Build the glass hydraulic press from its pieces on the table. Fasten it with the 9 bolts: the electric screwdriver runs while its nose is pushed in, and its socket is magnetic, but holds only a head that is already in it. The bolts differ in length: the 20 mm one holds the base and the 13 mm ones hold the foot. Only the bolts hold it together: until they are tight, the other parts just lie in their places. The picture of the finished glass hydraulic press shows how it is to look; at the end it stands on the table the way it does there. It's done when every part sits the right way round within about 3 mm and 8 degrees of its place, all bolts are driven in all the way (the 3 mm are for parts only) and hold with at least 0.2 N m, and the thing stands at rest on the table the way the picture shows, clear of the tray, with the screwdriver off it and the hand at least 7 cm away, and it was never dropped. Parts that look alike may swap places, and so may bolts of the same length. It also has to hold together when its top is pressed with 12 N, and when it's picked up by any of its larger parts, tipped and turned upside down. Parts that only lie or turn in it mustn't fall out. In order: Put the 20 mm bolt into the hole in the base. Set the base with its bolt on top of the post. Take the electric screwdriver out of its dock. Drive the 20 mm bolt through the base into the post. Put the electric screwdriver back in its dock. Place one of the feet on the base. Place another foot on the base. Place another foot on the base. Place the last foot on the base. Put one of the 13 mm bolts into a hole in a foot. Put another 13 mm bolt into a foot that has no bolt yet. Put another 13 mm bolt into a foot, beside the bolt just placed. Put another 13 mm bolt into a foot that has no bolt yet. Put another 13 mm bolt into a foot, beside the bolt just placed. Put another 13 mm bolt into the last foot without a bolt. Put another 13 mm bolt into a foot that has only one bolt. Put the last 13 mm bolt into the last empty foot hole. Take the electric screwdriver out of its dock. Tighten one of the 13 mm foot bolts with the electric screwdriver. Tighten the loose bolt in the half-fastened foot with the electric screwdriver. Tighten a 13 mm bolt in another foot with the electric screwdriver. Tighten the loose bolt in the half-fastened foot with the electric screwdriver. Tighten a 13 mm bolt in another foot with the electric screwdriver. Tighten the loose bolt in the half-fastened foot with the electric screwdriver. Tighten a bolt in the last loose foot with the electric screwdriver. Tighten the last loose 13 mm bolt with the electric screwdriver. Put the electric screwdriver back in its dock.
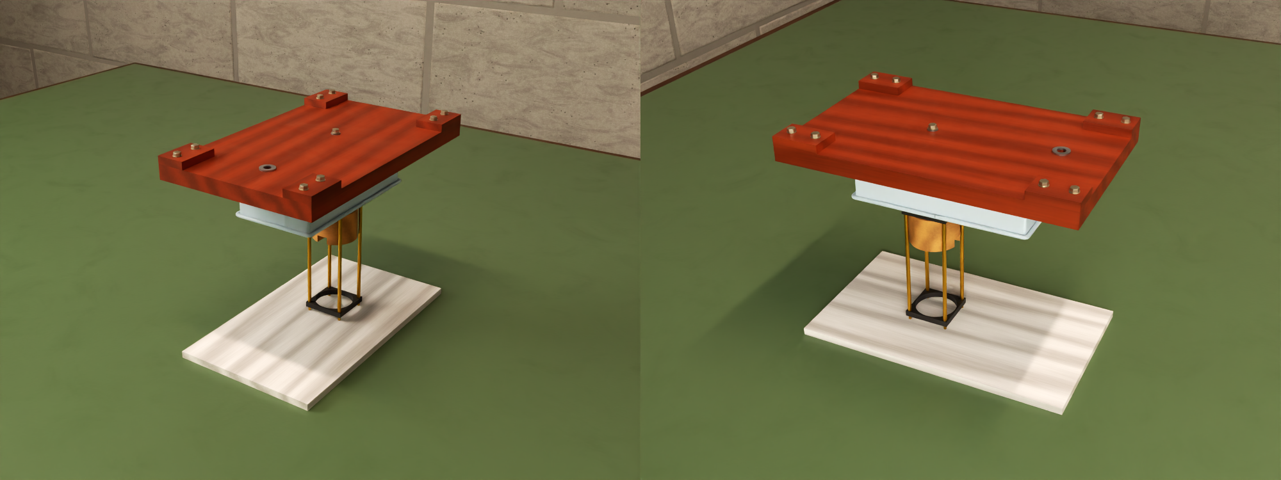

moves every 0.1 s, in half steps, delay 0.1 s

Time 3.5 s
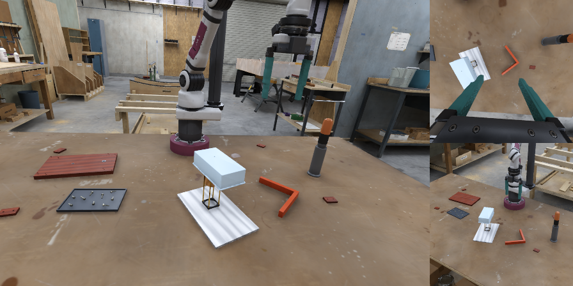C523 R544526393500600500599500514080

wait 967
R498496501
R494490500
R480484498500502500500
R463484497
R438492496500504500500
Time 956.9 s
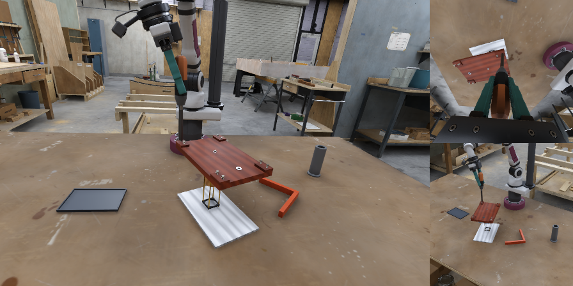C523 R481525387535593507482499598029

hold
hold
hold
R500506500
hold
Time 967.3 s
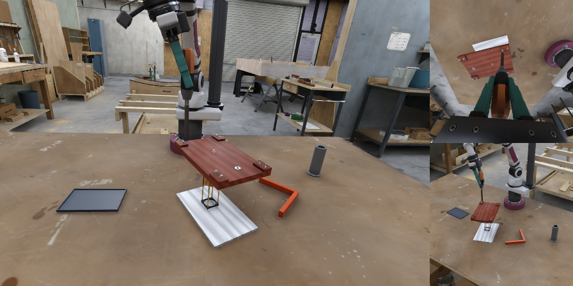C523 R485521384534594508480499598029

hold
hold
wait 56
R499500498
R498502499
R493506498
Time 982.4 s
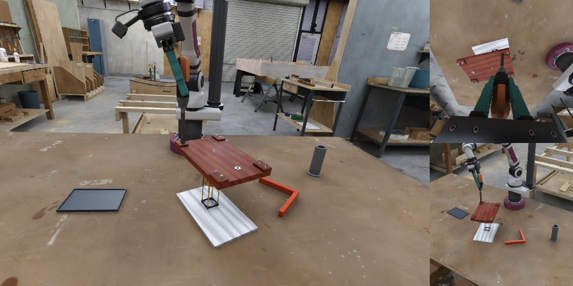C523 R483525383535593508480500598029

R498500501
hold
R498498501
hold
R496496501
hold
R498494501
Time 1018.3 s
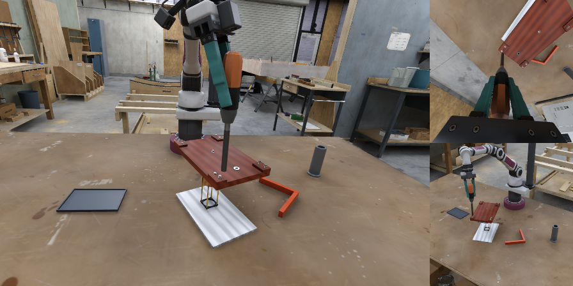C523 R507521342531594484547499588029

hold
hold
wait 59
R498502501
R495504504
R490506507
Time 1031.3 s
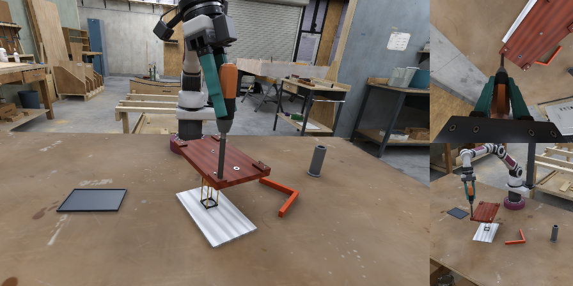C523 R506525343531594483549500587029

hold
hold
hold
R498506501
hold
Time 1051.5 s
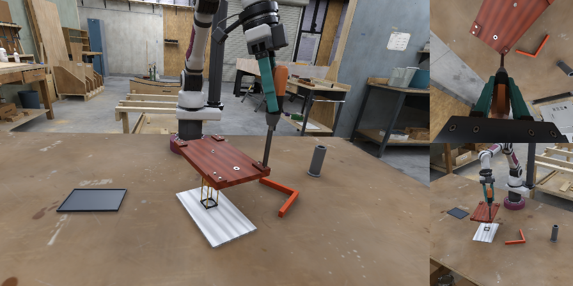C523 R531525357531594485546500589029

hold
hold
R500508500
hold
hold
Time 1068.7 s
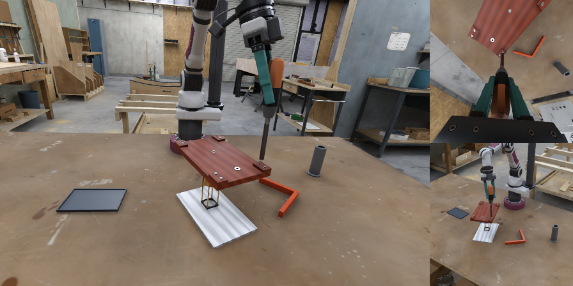C523 R529523361531594485546499589029

hold
hold
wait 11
R500502500
R500506500
hold
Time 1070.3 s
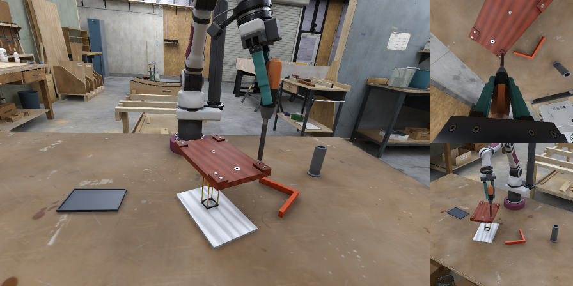C523 R528523361531594485546499589029

R501502502
R500504500
R500506500
hold
R500506500
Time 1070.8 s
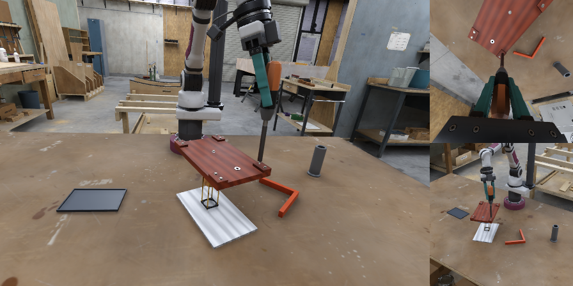C523 R528524361532594485546499589029

R500506500
R500506500
R500506500
R500508500
hold
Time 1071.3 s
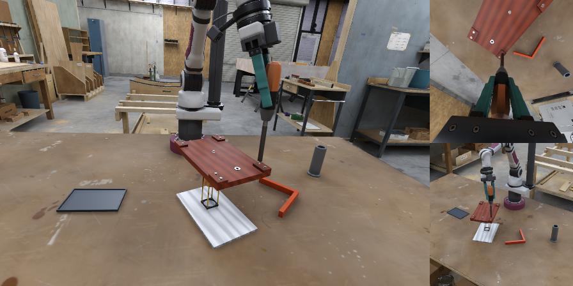C523 R528524361532594485546499589029

hold
R499506498
hold
R500508500
hold
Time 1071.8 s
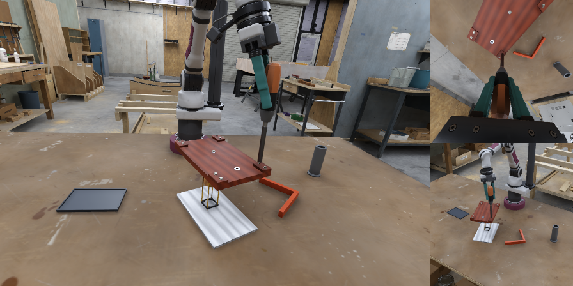C523 R528525361532594485546499589029

hold
hold
hold
R500508500
hold
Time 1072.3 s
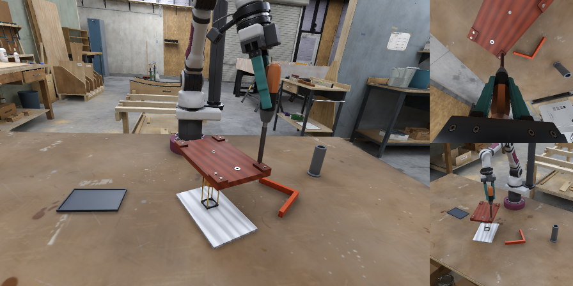C523 R528525361532594485546499589029

hold
hold
hold
R499508498
hold
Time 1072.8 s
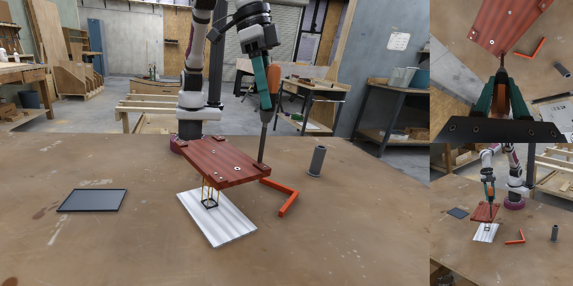C523 R528525361532594485545499589029

hold
hold
hold
R500508500
hold
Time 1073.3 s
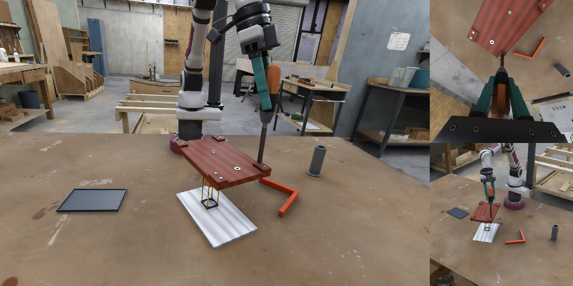C523 R528525361532594485546499589029

hold
hold
hold
hold
hold
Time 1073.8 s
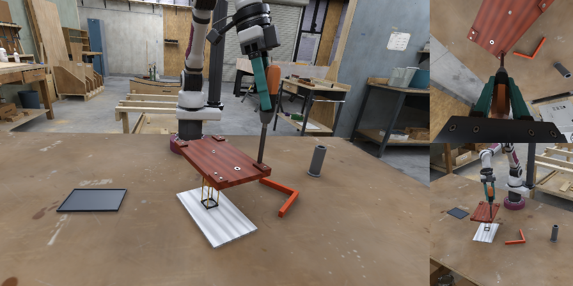C523 R528525361532594485546499589029

hold
hold
hold
R500508500
hold
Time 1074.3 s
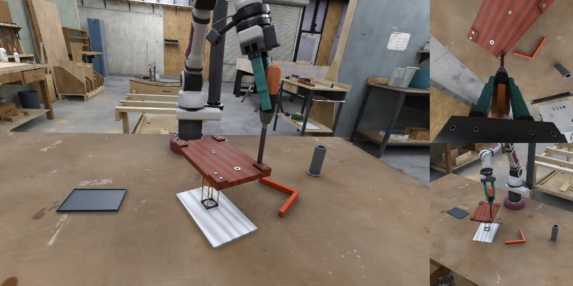C523 R528526361532594485545499589029

hold
hold
hold
hold
hold
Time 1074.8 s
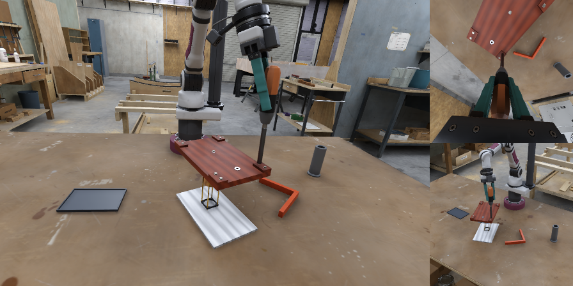C523 R528526361532594484546499589029

hold
R500508500
hold
hold
hold
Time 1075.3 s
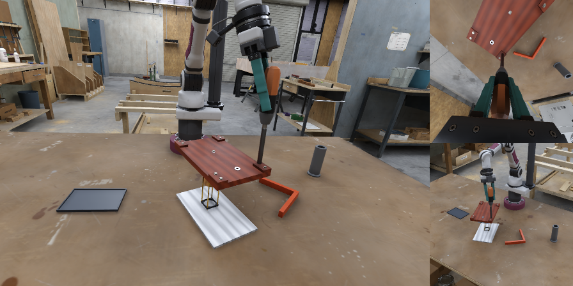C523 R528526361532594484546499589029

hold
hold
R499508498
hold
hold
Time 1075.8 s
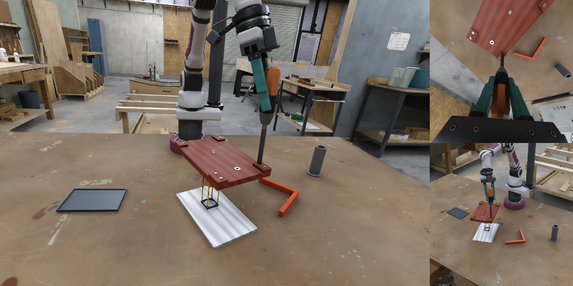C523 R528526361532593485545499589029

hold
R500506500
hold
hold
hold
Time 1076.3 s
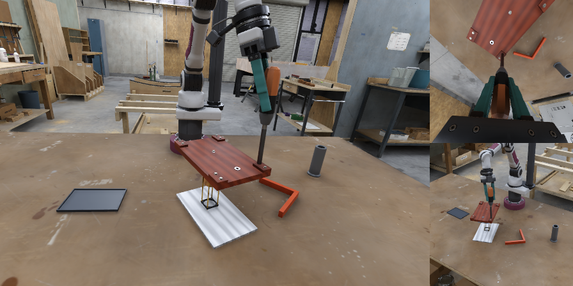C523 R528526361532594485545499589029

hold
hold
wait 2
R502502499
R502500499
R502500499
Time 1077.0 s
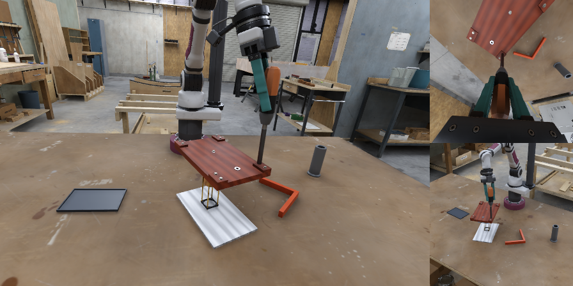C523 R528526361532594485545499589029

R502500499
hold
R502500499
hold
R501498498
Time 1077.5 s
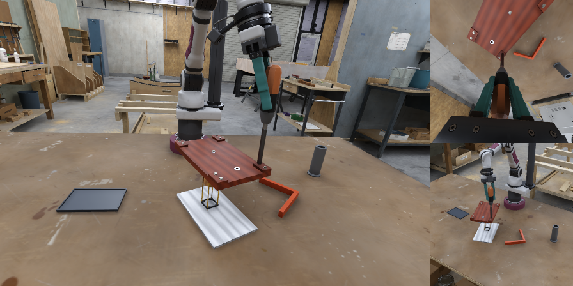C523 R529525361531594485546500589029

R501496498
hold
R502494499
hold
R502492499
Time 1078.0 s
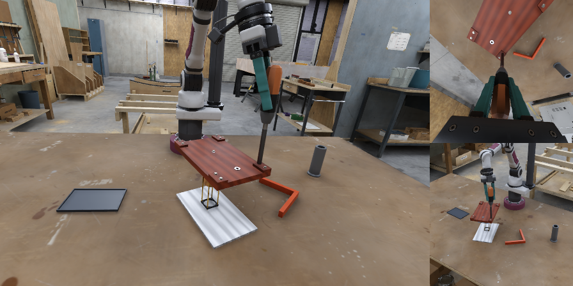C523 R529525361531594485546499589029

R502492499
R502494499
R500494500
R500492500
R500492500
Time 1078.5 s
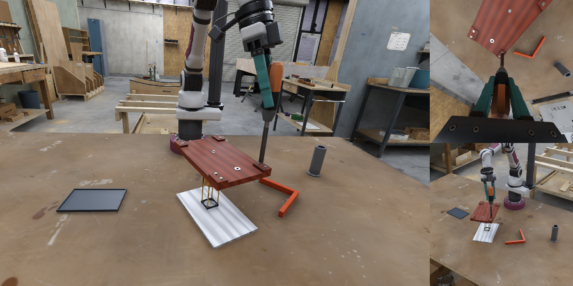C523 R529524361531594485546499589029

hold
hold
R500498500
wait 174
R500498500
R500494500
R504488501
R517480509500494500500
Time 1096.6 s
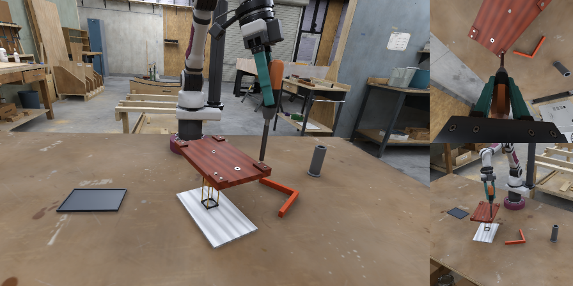C523 R529523361531594485546499589029

R537474518500488500500
R559474528500480500500
R576482537500474500500
R590490548499468498500
R595498557499466498500
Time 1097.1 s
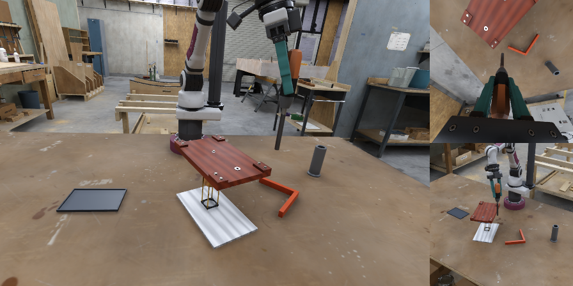C523 R541518366532594489534500594029

R593502564501466498500
R590506569501466498500
R586510570501466498500
R584514569500466500500
R580514570500466500500
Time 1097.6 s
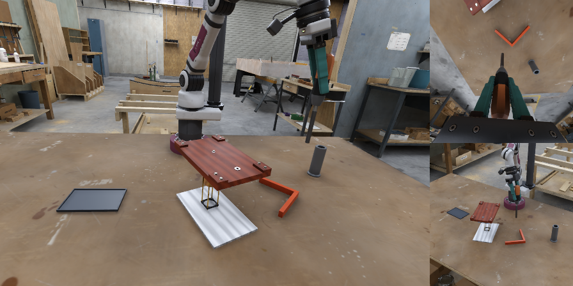C523 R565519383535594499504500600029

R577514575501468498500
R573516580501468498500
R567522582502466499500
R564526587502466499500
R561528590502468499500
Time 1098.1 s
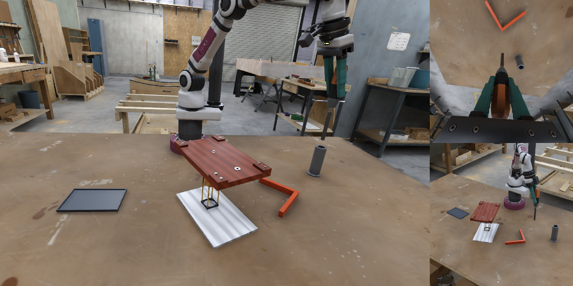C523 R584523403533594509474500597029

R558532593499468498500
R554536594501468498500
R543544587502472499500
R533556574502478499500
R521572550500484500500
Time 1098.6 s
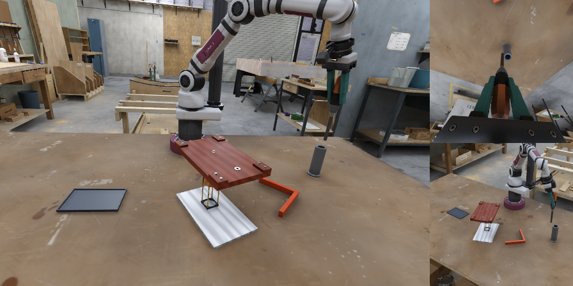C523 R598533426529594518448499586029

R513584529500490500500
R504586513
R499582504
R496566501
R496552499
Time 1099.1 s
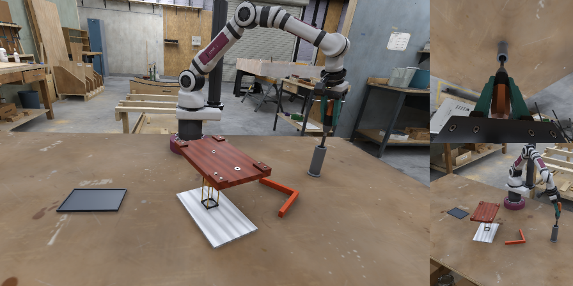C523 R602553434528594521441499581029

R496540499
R498532499
R498522499
R499512498
R499504498
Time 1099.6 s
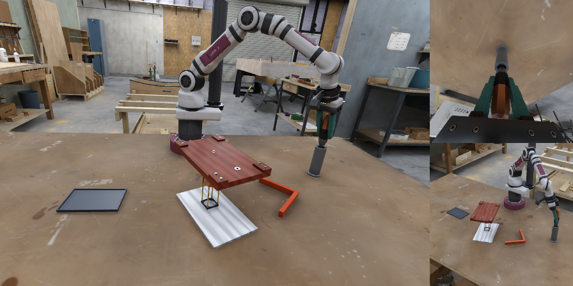C523 R601564434528594521441499581029

hold
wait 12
R500500500
R502502499
R502504499
R500508500
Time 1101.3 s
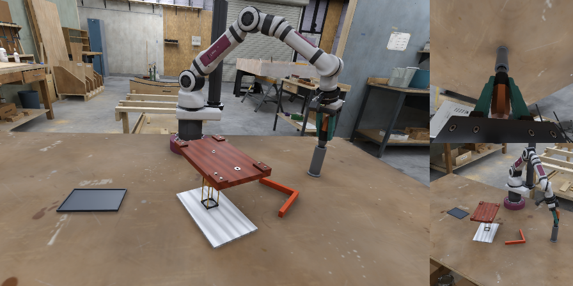C523 R601565434528594521441499581029

R500510500
R500510500
R500508500
R500506500
R499504498
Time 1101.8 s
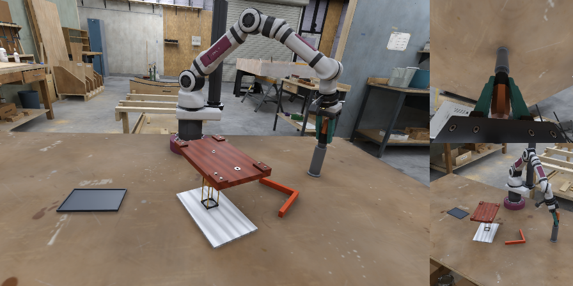C523 R601568434528594521441499581029

hold
hold
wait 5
R499502498500500500519
hold
hold
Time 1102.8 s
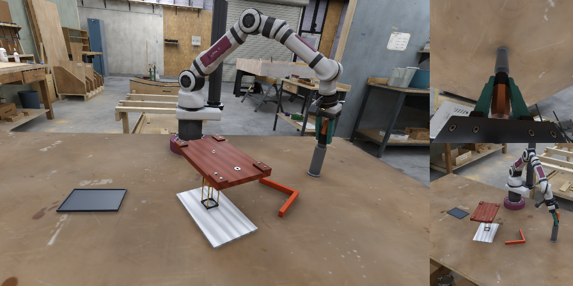C523 R601568434528594522441499581029

hold
hold
hold
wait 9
R501496502
R501490502
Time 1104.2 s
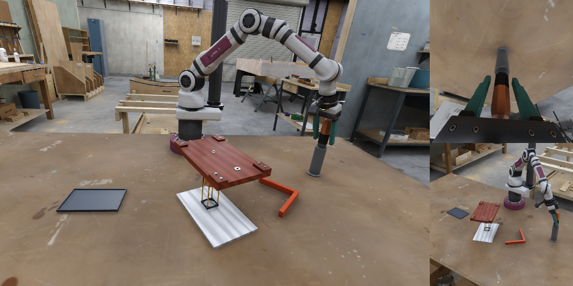C523 R601568434528594521441499581048

R500476500
R500456500
R502440499
R502432501
R501432502
